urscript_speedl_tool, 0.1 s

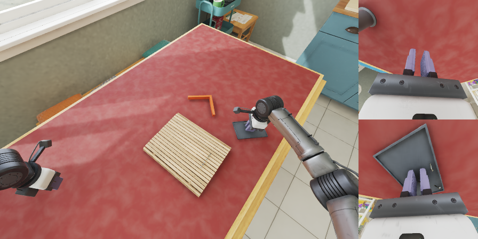R 348 663 375, -5 100 0, 15 0 99, 12. L -421 550 99, 0 100 0, 99 0 -15, 16. Base. Head 0 58. Camera 680, 0 84 54, 100 0 0

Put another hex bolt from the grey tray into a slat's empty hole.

speedl(in_tool([-0.008, 0.000, -0.057, -0.01, 0.18, 0.00]), a=5) # right
rq_move(222) # right
speedl(in_tool([0.000, 0.000, 0.000, 0.00, 0.00, 0.00]), a=5) # left
rq_move(212) # left
set_base([0.000, 0.000, 0.00])
set_head([0.00, 0.00])
